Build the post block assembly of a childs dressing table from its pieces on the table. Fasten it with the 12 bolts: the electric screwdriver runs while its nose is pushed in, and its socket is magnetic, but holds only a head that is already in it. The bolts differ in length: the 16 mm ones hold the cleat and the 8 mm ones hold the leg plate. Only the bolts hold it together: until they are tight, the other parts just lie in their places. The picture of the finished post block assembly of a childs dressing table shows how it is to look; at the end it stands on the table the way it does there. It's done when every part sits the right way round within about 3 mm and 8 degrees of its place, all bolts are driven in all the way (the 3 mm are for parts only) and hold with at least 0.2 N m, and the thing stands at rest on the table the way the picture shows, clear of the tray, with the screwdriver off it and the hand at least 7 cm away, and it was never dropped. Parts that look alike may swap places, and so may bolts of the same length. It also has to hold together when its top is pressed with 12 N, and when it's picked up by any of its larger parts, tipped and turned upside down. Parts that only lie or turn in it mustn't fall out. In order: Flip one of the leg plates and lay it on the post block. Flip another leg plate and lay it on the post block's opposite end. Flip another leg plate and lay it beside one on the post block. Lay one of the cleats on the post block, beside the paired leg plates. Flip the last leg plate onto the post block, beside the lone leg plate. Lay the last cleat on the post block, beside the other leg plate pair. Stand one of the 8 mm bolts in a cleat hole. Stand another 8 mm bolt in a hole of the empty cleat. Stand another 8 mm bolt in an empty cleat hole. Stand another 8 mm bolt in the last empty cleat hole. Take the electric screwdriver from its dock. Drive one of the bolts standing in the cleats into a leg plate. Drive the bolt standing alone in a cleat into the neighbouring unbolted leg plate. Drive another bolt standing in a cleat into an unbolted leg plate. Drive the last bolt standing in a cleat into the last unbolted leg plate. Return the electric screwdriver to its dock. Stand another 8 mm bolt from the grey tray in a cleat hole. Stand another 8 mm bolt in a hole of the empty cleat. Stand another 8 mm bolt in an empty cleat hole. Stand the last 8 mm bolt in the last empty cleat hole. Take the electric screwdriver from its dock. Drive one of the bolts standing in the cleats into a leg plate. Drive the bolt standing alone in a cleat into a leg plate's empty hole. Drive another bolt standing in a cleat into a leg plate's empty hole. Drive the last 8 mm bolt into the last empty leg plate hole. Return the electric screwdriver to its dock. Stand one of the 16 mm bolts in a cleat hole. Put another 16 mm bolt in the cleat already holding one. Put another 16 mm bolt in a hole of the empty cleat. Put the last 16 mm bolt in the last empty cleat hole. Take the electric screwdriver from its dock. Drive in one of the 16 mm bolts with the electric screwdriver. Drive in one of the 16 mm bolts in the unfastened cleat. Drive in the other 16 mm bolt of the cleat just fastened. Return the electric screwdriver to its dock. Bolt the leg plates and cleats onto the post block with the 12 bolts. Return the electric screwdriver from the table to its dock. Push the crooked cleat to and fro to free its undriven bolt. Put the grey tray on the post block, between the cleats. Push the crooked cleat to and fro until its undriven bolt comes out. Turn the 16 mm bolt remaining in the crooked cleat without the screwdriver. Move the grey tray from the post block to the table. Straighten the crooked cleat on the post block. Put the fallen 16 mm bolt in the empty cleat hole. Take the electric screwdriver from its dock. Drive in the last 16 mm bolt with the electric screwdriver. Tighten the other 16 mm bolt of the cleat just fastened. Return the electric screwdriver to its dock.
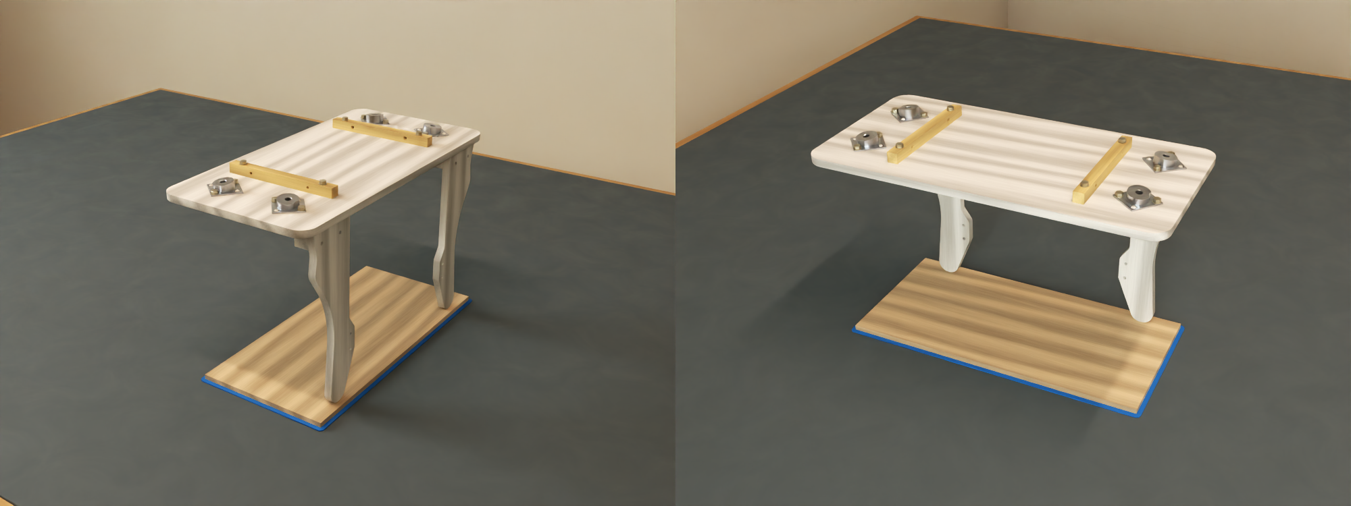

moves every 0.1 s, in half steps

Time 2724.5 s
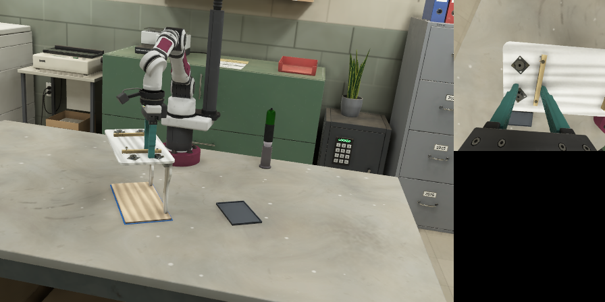C519 R454618582499600500466500594046

hold
hold
hold
R498502501503498500488
hold
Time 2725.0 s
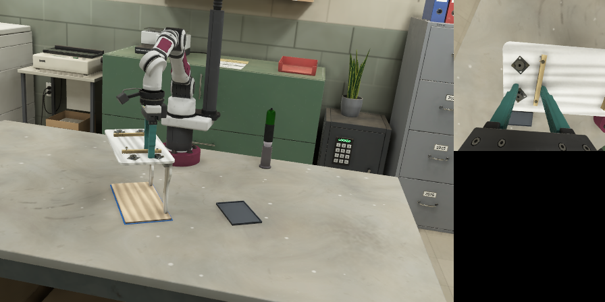C519 R454618582500600500466500594046

hold
hold
hold
hold
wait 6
